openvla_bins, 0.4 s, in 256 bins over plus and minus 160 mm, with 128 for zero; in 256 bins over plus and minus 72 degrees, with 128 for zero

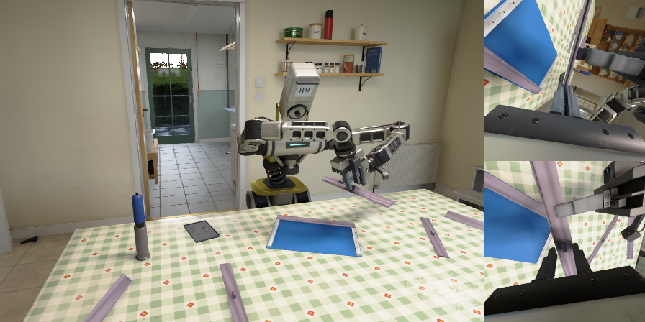R 399 80 1058, 34 85 41, 83 -48 30, 30. L 390 83 1132, -83 48 -30, -34 -85 -40, 3. Base. Camera 554, 0 -97 -25

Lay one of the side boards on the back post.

131 135 131 128 128 128 71 128 128 128 128 128 128 1 128 128 128
